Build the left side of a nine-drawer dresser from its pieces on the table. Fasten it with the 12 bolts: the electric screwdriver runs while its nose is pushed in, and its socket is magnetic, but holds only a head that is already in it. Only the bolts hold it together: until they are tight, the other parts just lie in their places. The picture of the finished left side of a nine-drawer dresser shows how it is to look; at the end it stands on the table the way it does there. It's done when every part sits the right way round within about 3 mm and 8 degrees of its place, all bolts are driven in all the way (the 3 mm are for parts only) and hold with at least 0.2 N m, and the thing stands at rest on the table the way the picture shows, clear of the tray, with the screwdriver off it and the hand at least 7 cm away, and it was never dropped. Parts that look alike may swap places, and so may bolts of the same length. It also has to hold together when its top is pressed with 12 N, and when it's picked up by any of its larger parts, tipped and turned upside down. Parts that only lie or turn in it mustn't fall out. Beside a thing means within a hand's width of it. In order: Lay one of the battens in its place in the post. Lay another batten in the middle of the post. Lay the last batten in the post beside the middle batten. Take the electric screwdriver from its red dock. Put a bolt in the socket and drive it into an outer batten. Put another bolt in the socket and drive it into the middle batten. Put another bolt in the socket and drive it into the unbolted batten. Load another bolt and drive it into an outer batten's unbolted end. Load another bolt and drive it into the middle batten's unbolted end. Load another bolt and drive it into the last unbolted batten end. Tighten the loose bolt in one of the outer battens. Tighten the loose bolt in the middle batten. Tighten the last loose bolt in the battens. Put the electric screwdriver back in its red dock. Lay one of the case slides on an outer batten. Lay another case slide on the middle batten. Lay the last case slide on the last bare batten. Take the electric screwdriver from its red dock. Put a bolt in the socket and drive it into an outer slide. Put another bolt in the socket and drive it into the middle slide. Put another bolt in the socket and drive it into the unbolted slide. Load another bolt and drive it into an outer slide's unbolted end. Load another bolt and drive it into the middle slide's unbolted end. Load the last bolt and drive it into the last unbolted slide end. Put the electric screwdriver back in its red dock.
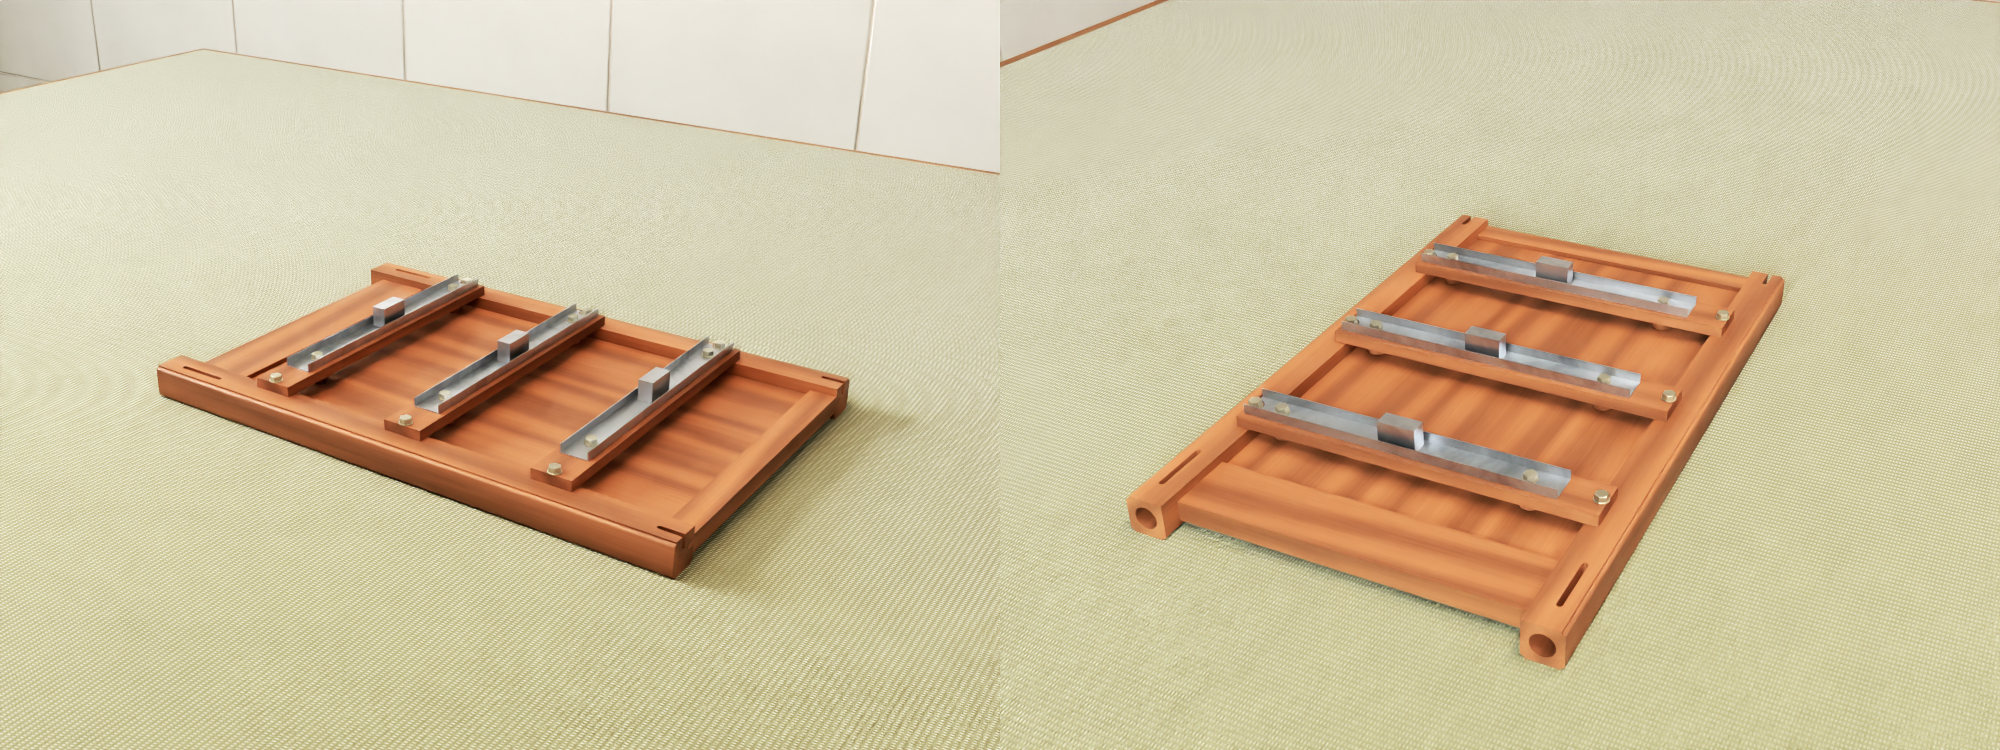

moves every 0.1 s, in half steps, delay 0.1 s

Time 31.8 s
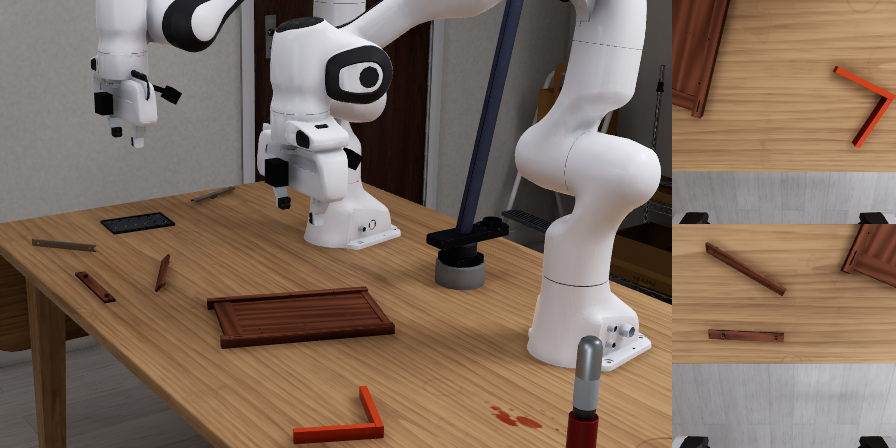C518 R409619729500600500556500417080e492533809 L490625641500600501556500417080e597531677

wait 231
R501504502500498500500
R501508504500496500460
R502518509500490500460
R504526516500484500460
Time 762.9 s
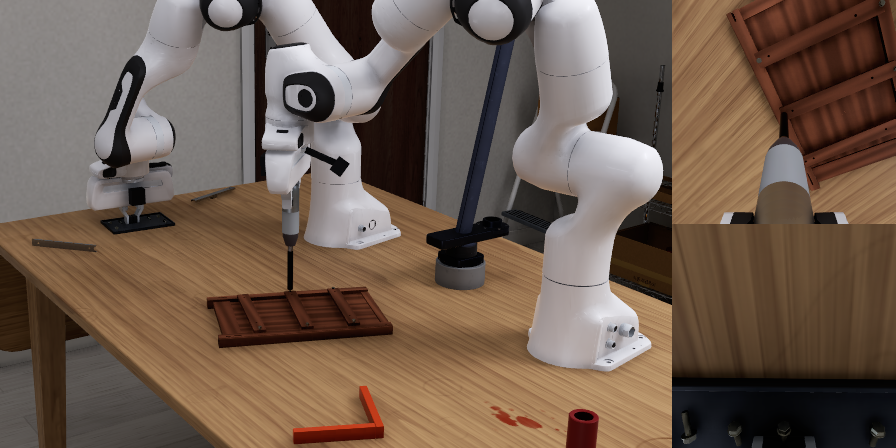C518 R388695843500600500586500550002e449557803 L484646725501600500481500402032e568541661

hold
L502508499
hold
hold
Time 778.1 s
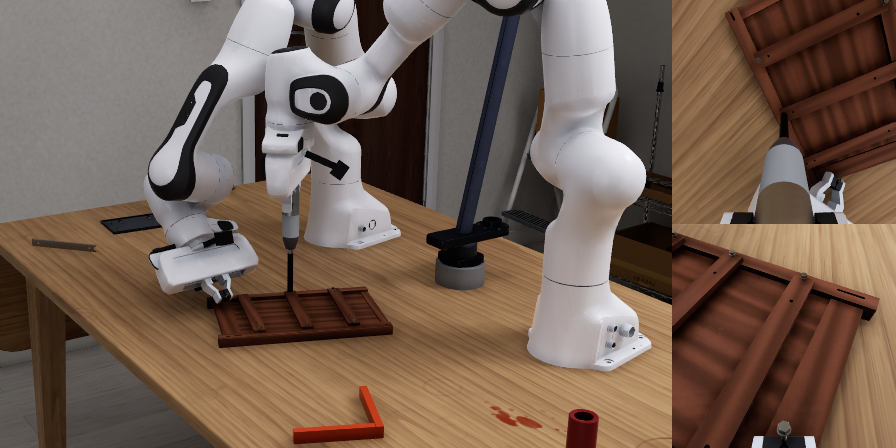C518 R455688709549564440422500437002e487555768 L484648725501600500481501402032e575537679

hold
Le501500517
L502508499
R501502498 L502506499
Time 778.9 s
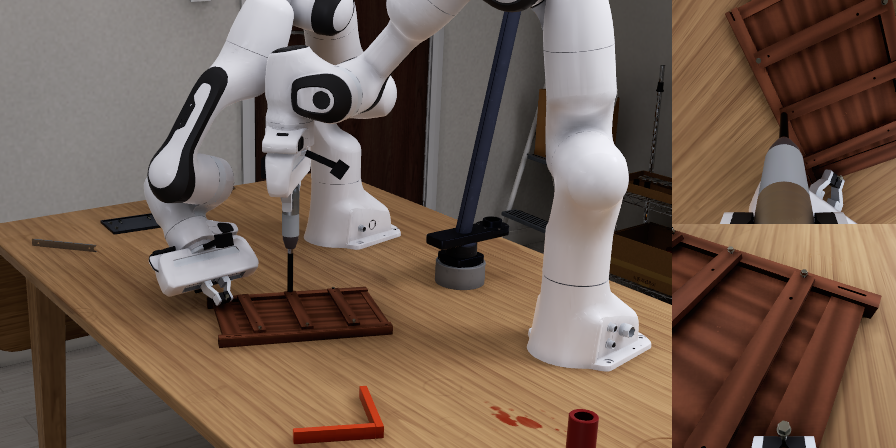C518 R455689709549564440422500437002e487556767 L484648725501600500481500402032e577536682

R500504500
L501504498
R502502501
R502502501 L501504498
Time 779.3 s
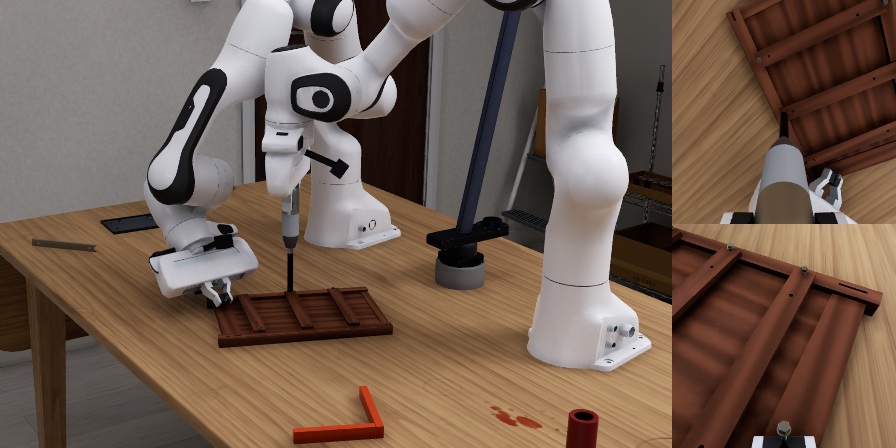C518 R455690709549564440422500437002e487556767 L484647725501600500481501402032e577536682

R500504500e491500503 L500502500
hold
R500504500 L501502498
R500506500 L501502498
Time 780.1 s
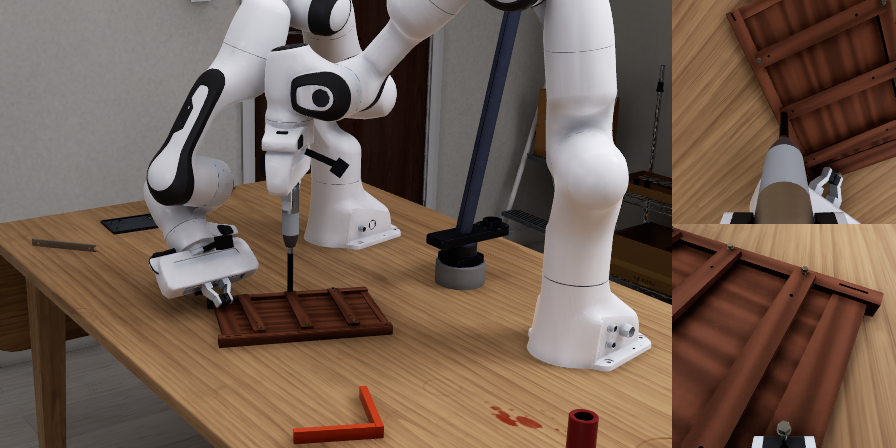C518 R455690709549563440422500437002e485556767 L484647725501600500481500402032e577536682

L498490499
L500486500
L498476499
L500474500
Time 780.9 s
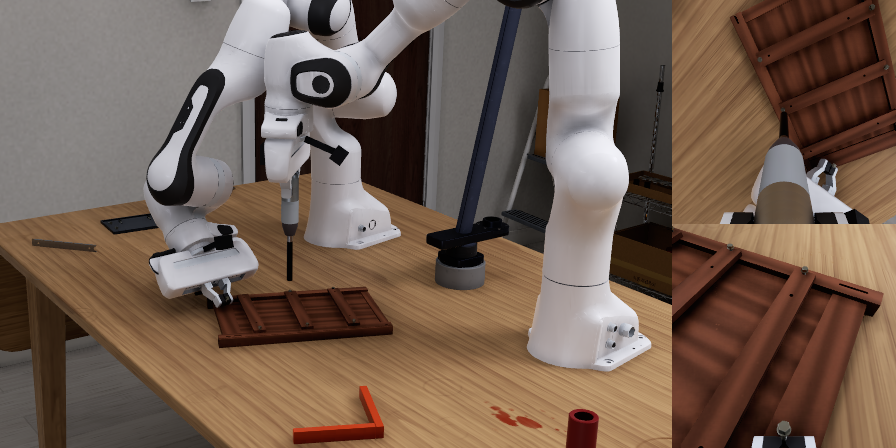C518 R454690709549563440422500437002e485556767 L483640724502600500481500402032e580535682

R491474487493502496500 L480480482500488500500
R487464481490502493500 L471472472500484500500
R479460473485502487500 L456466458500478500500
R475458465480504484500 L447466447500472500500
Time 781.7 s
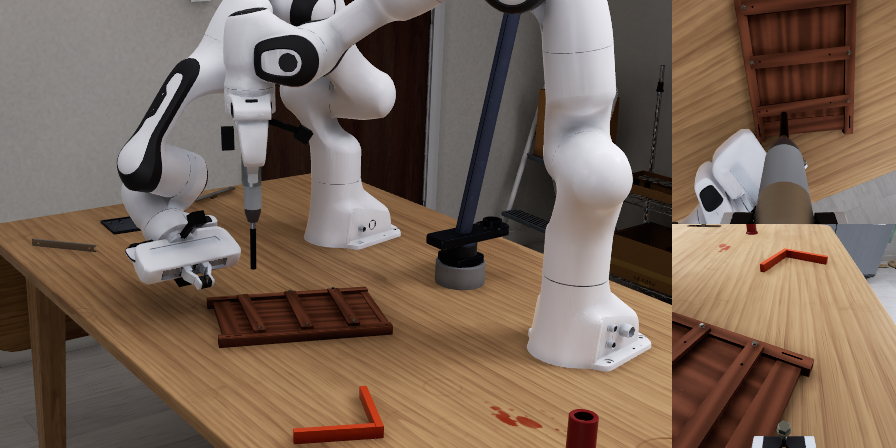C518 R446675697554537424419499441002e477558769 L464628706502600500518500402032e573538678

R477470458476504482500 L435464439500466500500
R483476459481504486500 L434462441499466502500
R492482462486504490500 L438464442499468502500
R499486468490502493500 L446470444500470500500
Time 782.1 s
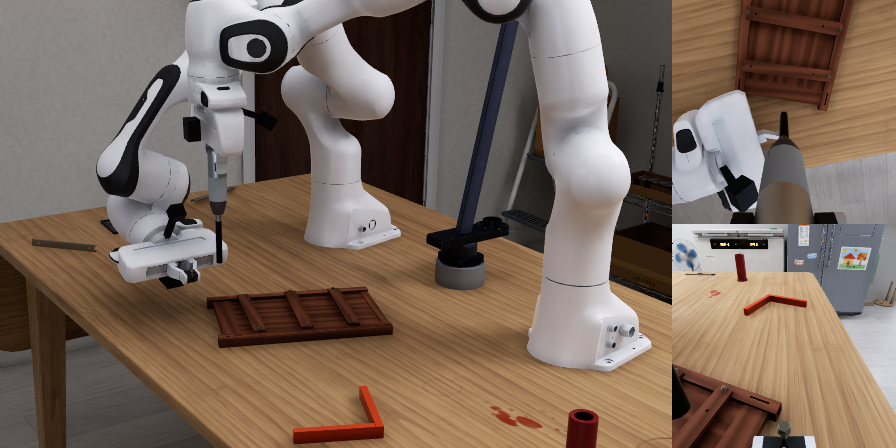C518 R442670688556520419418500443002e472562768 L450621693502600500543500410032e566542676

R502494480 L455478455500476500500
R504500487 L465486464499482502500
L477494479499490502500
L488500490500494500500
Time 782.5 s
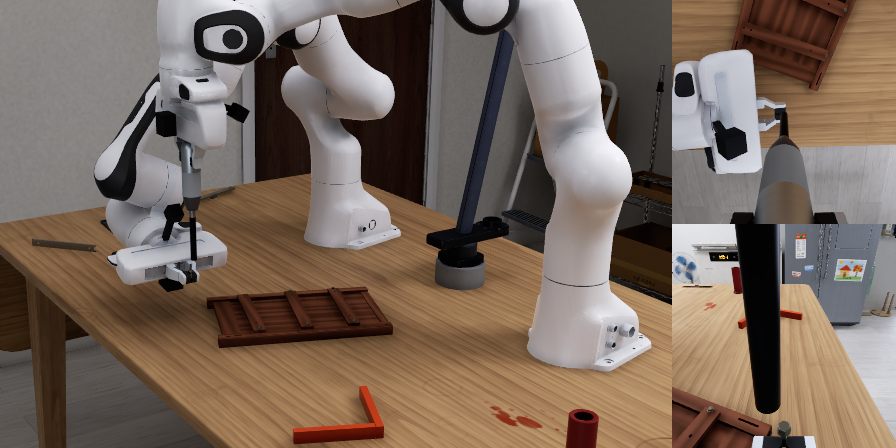C518 R443669684556517419417500444002e472563767 L442618685502600501555500417032e560545675

R500500500
hold
hold
L500498500
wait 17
L500500500
L500502500
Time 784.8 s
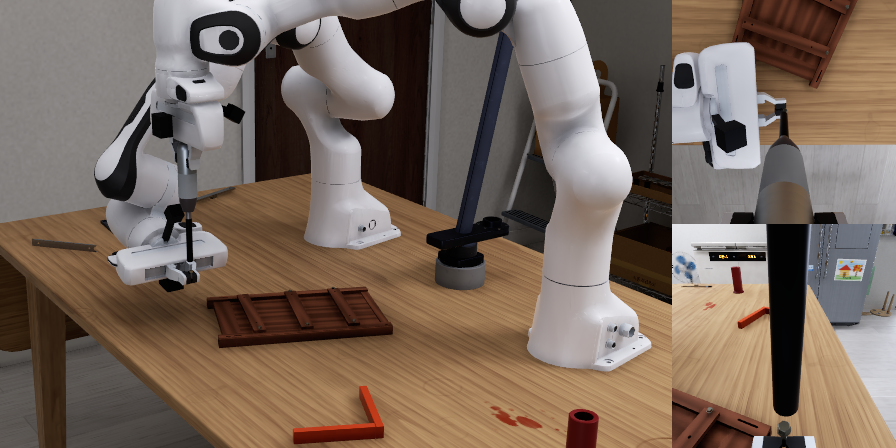C518 R443669684555517419417500444002e472563767 L442618685502600501556500417032e560545675

L501506498
L501510498
L501512498
L502510501
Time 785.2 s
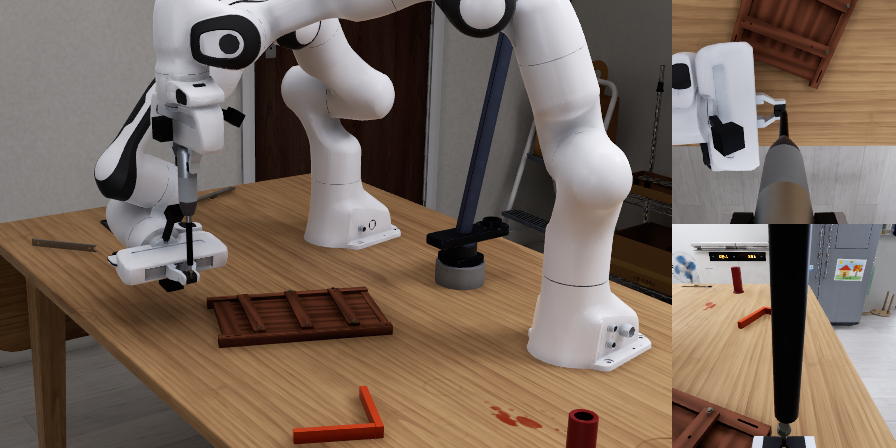C518 R443669684555517419417500444002e472563767 L442620684502600501556500417032e559546675

R500498500 L500508500
L500506500
L501504498
L502502499
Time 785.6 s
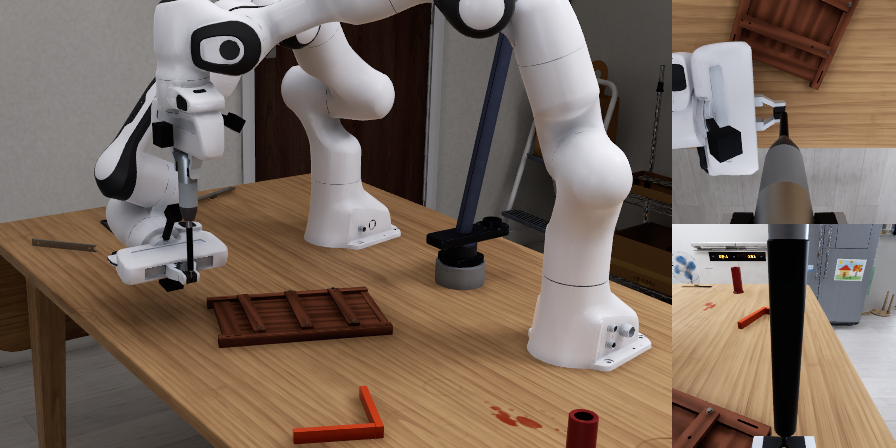C518 R443669684555517419417500444002e472563767 L442622684502600501556500417032e559546675

L502502501500504500500
L499502502500520500500
L499500502500542500500
L500500500500568500500
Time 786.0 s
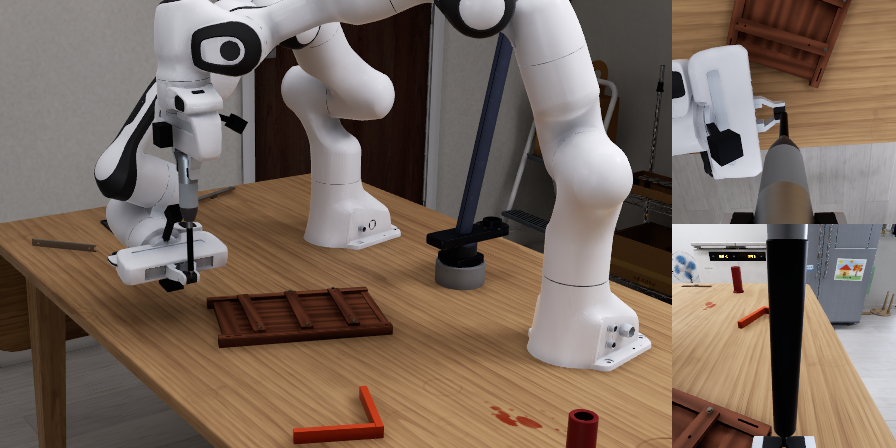C518 R443669684555517419417500444002e472563767 L442622685502600501542500409032e559546674

L502500501500588500500
L500500500500600500500
L500500500500606500500
L500502500500606500500
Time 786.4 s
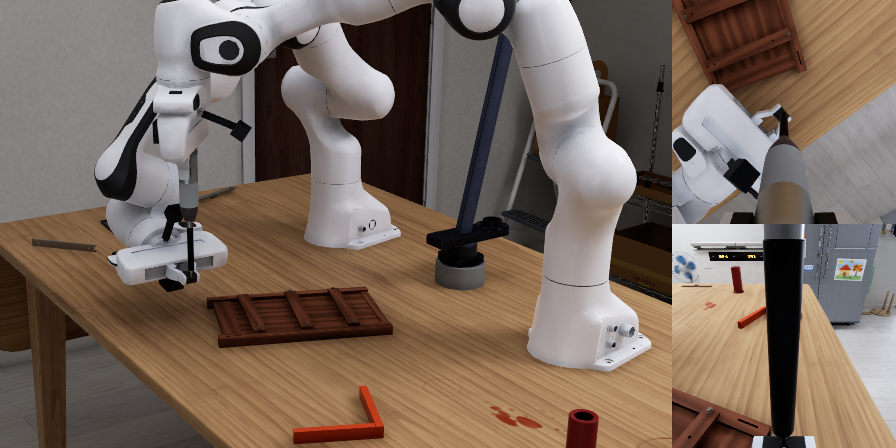C518 R443669684555517419417500444002e472563767 L442622685502600500470500405032e559546673

L500500500499600502500
L500502500499584502500
L500500500500560500500
L500500500502530501500
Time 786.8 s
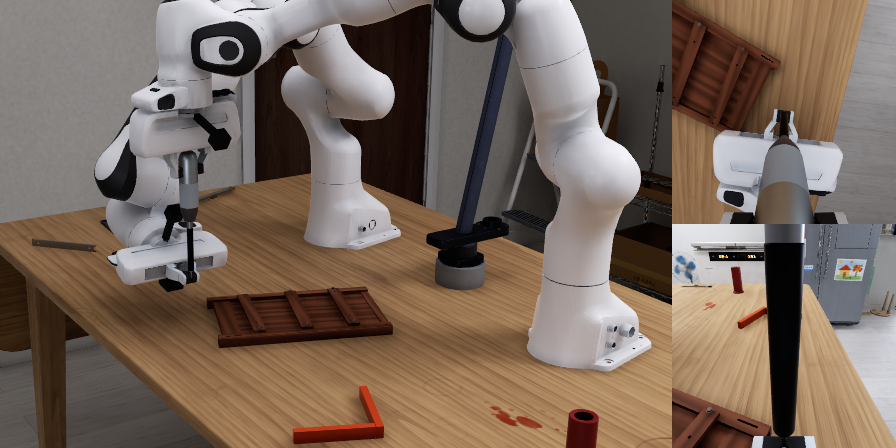C518 R443669684555517419417500444002e472563767 L442622685501600499419500441032e559546671

hold
L499498502500500500500
hold
hold
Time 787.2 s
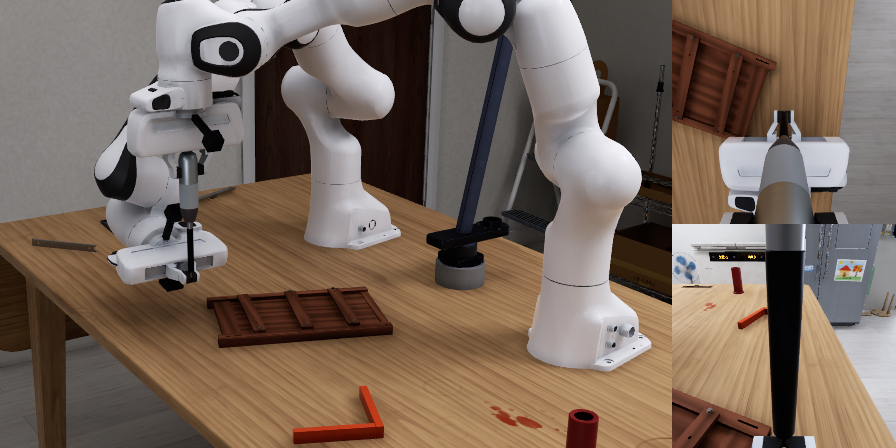C518 R443669684555517419417500444002e472563767 L442622685501600499417500444032e559546671

hold
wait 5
L500498500502500501500
hold
hold
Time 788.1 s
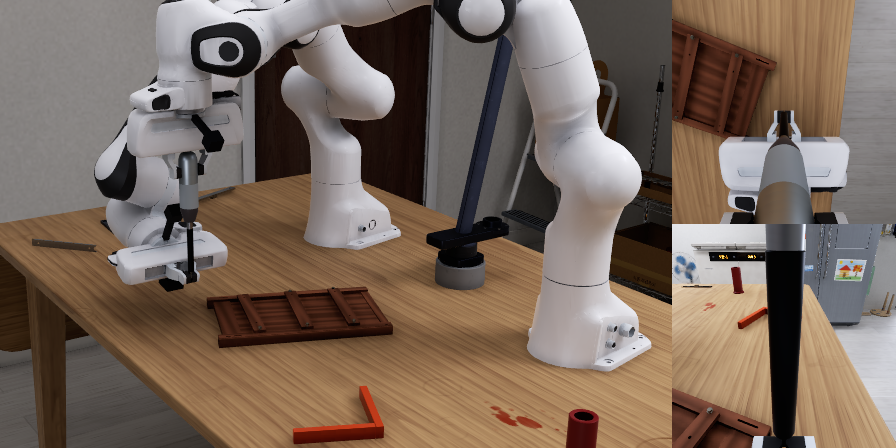C518 R443669684555517419417500444002e472563767 L442622684501600499417500444032e559546671

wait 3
L500496500
L500494500
hold
hold
L499496502
hold
hold
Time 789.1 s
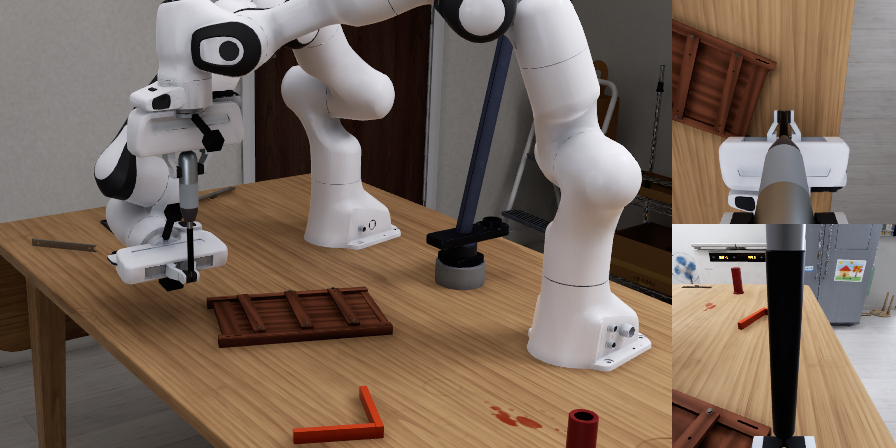C518 R443668684555517419417500444002e472563767 L442622685501600499417500444032e559546671

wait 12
R502504501500500500514
R502504501500500500513
hold
hold
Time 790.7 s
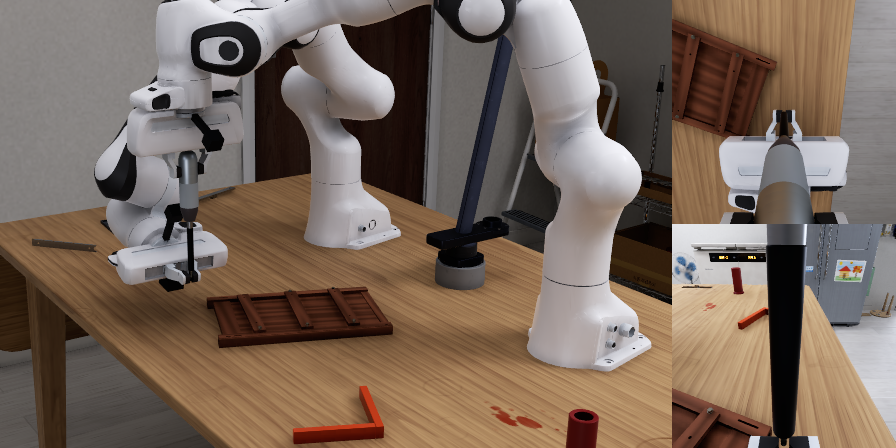C518 R443669685555517419417500444016e472563767 L442622685501600500417500444032e559546671

L501498498
L500494500
L500488500
L500478500
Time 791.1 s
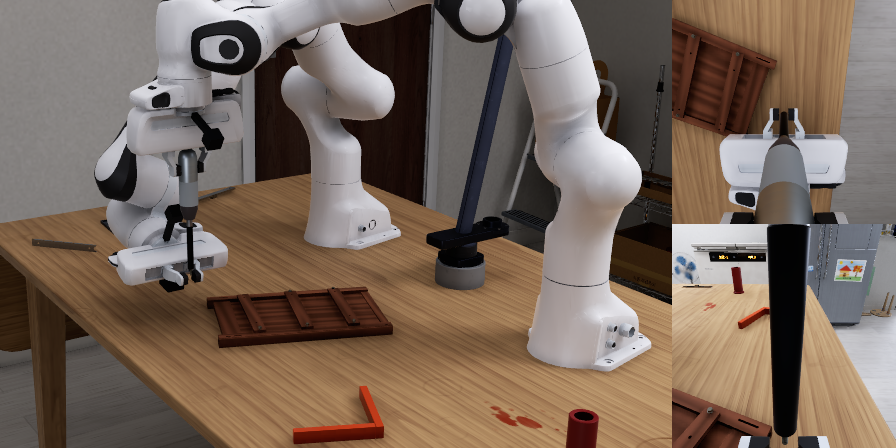C518 R443669684555517419417500444015e472563767 L442621685501600500417501444032e559546671

L500474500
L500478500
L502488501
L502494501
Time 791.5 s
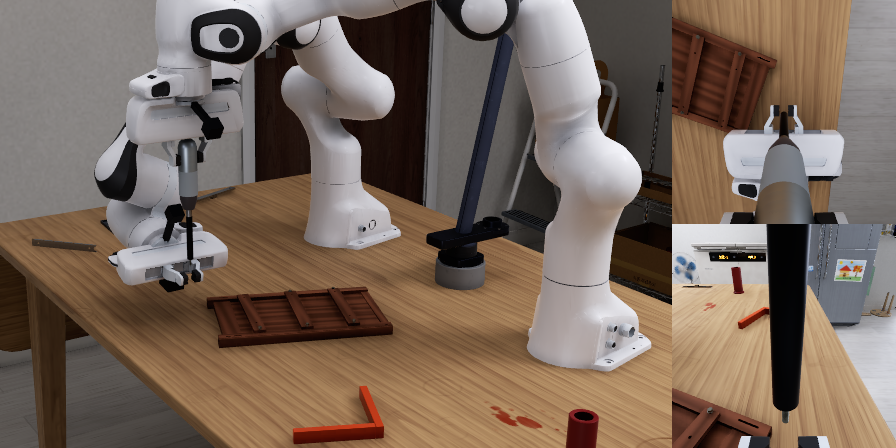C518 R443669684555517419417500444015e472563767 L442617685501600500417501444032e560545671

hold
hold
hold
hold
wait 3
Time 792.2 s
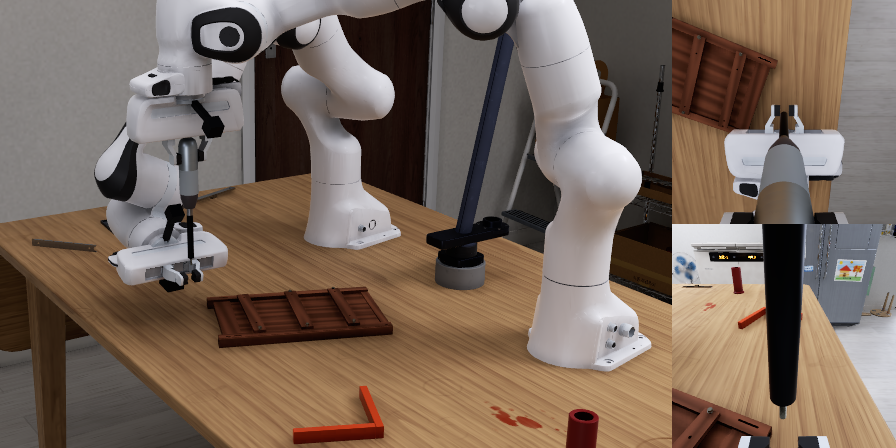C518 R443669684555517419417500444015e472563767 L442616685501600500417501444032e560545671

hold
hold
hold
hold
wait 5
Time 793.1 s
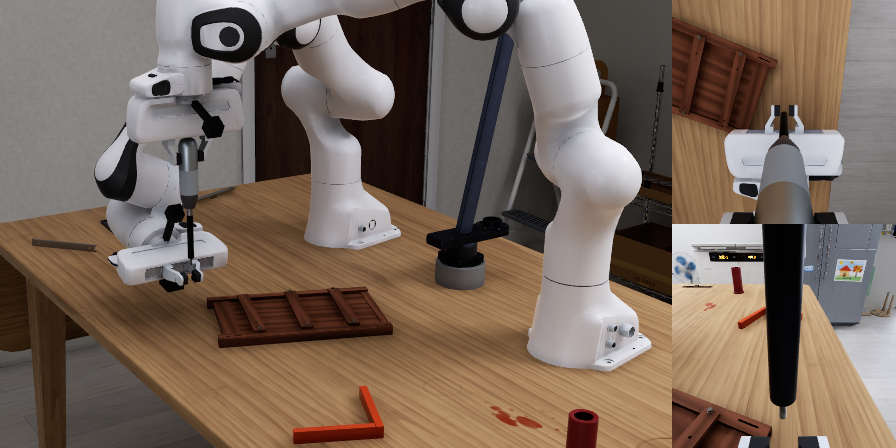C518 R443669684555517419417500444015e472563767 L442616685501600500417501444032e560545671

hold
hold
hold
hold
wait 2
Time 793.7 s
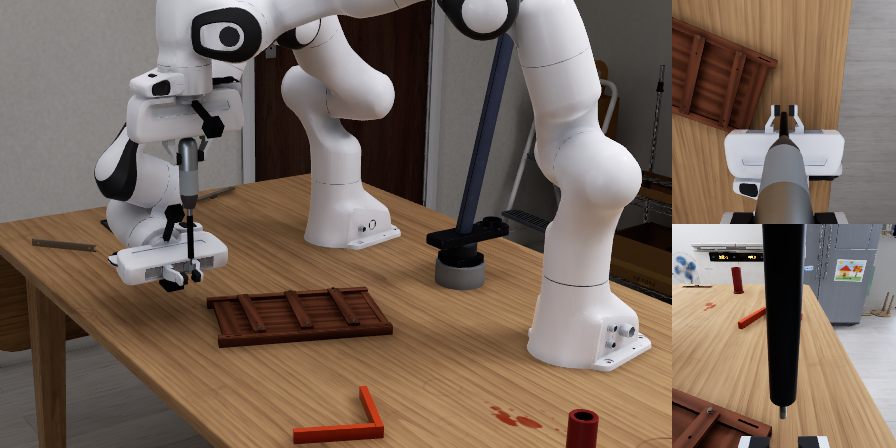C518 R443669684555517419417500444015e472563767 L442616685501600500417501444032e560545671

hold
hold
hold
hold
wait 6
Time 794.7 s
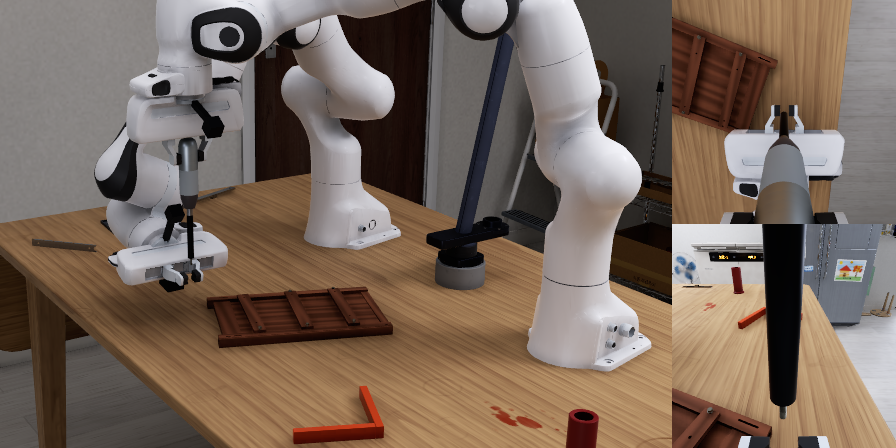C518 R443669684555517419417500444015e472563767 L442616685501600500417501444032e560545671

hold
hold
hold
hold
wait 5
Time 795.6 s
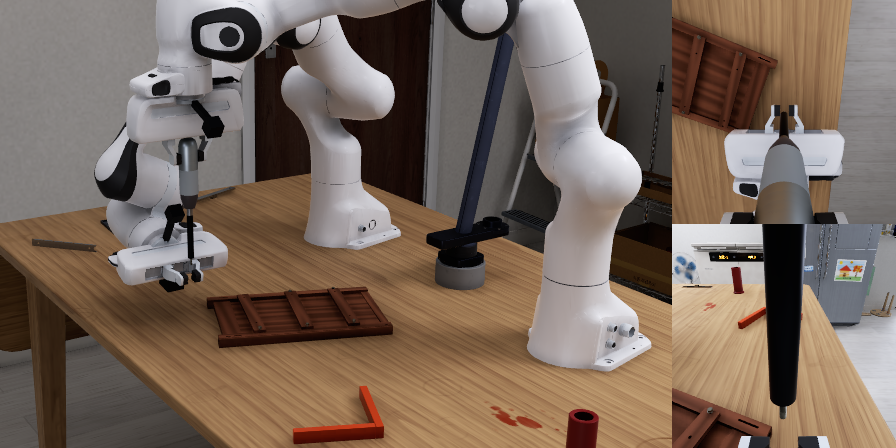C518 R443669684555517419417500444015e472563767 L442616685501600500417501444032e560545671

hold
hold
hold
hold
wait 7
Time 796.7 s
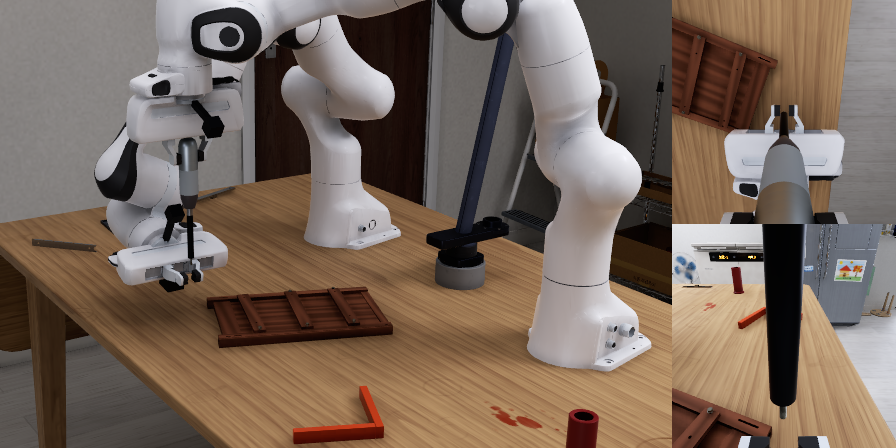C518 R443669684555517419417500444015e472563767 L442616685501600500417501444032e560545671

hold
R498498501 L503500505500498500500
R496498505 L507504511500494500500
R492496514 L511508520500488500500
R488492526504500501485 L515510527500482500500
R489480538507500504500 L520516537498478499500
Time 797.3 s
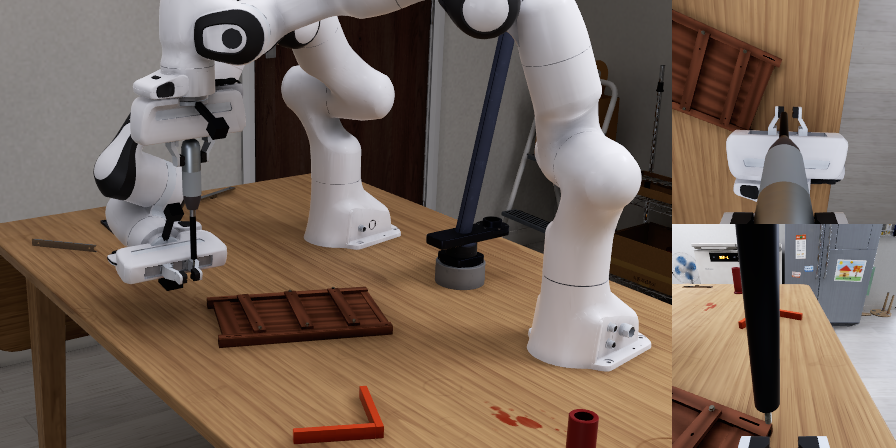C518 R442668687555517419417500444015e472562769 L444618688501600500421501438032e562544672

R496472549510498507500 L527520543500474500500
R502470557515496513500 L529524548500472500500
R509472561520496516500 L529524550500470500500
R517478563524494518500 L530524553500468500500
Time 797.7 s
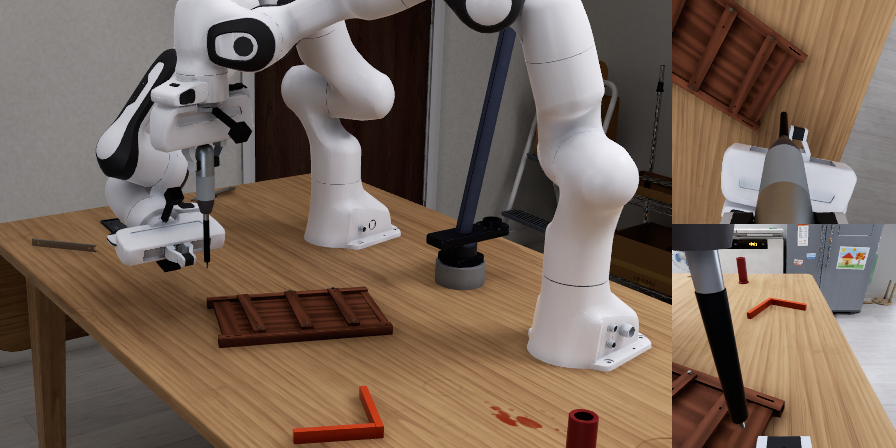C518 R441663698555528421418499443000e476551777 L450623697501600499436500423032e564542675

R521492563526494518500 L531522551500468500500
R520512560526494518500 L529518550500470500500
R521532556524494518500 L529520550500470500500
R518552551523494515500e516498494 L527522550500470500500
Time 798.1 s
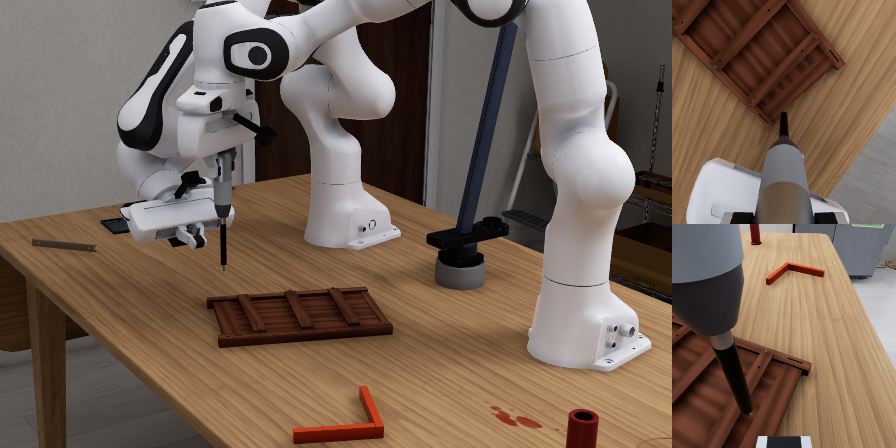C518 R445663711552548430420499440000e482544785 L456628708501600499456500410032e567541678

R515564542519494514500 L527524548501472498500
R514572529516496511500 L523528540501476498500
R514570515512498508500 L519532533500482500500
R515562505509498505500 L512530522500486500500
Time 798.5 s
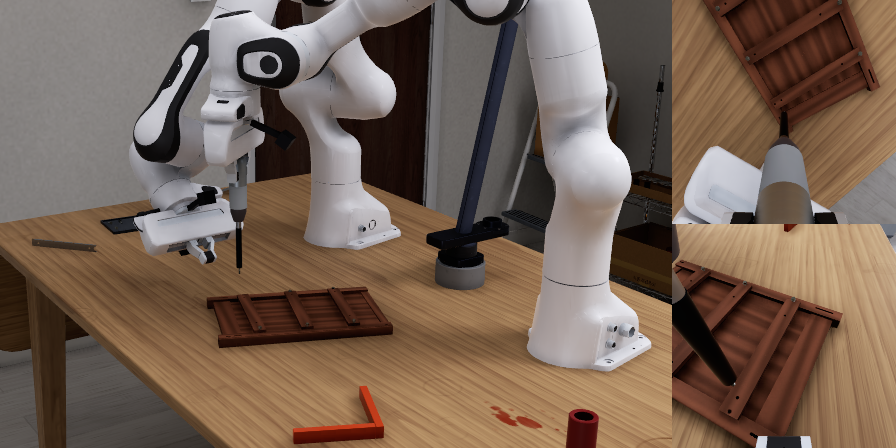C518 R448676719549561438422500438000e483548779 L461634718502600499475500403032e567541681

R513550500 L509526513500492500500
R512536495 L505518506500496500500
R509522492 L503510503
R506510493
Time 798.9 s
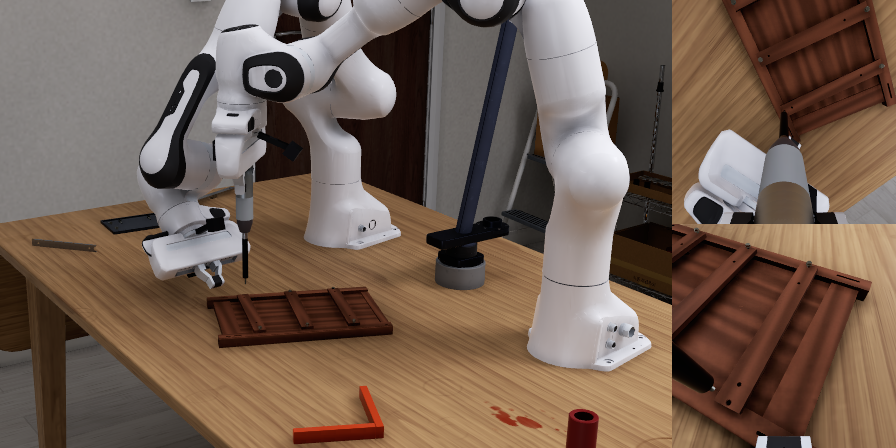C518 R451686718549563440422500437000e482552773 L463639720502600499481500402032e566542681

R503504497 L500500500
R501502498
hold
hold
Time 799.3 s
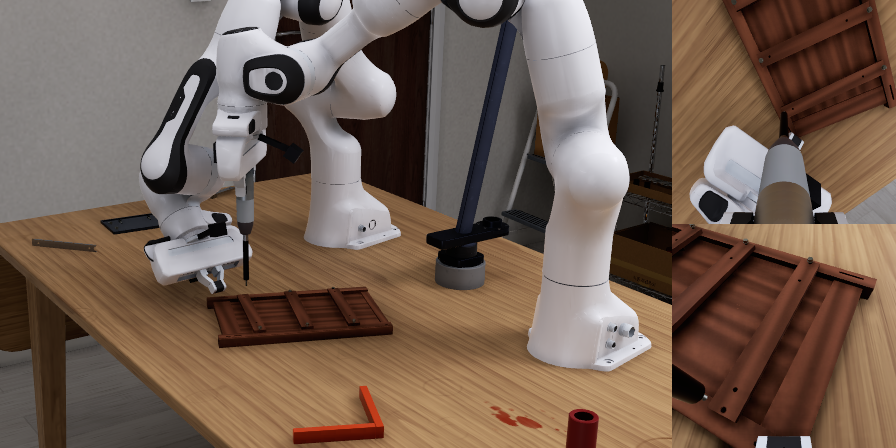C518 R451687717549563440422500437000e482553773 L463640720502600499481500402032e566542681

hold
hold
hold
hold
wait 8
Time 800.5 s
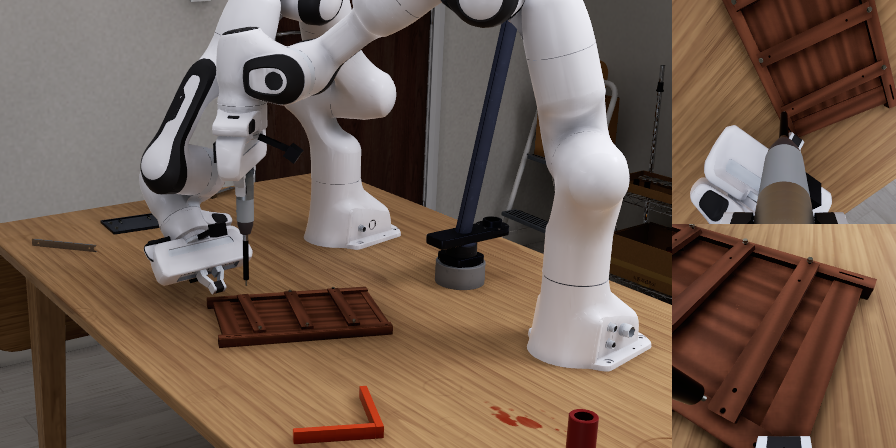C518 R451687717549563440422500437000e482552773 L463639720502600499481500402032e566542681

hold
hold
L500496500
L500492500
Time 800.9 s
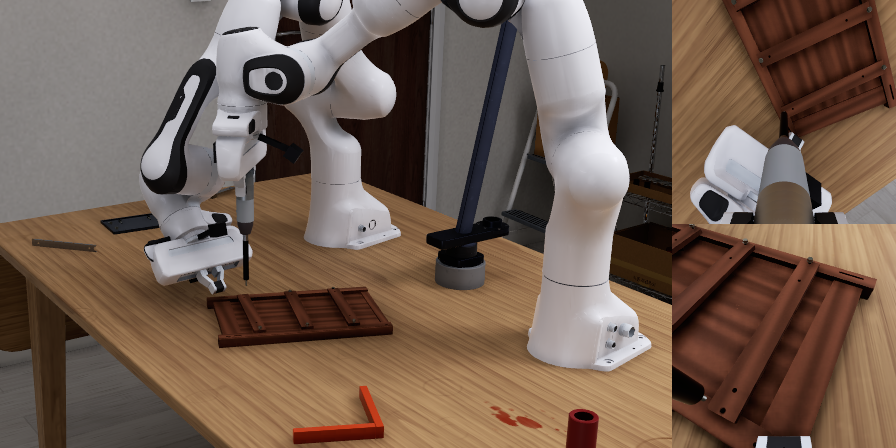C518 R451687717549563440422500437000e482552773 L463639720502600499481500402032e566542681

L500486500
L500480500
L500480500500498500500
L500484500
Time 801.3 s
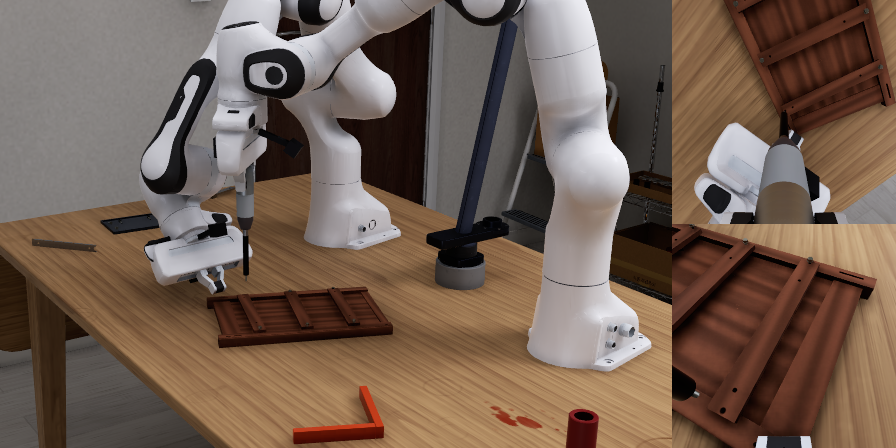C518 R451687717549563440422500437000e482552773 L463636720502600499481500402032e567541681

L500490500
hold
hold
hold
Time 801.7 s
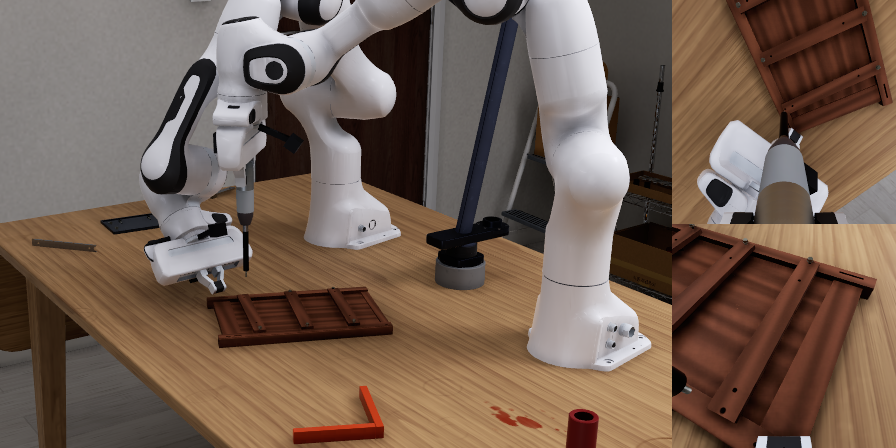C518 R451687717549563440422500437000e482552773 L463635720502600499481500402032e567541681

hold
hold
hold
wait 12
L499500502
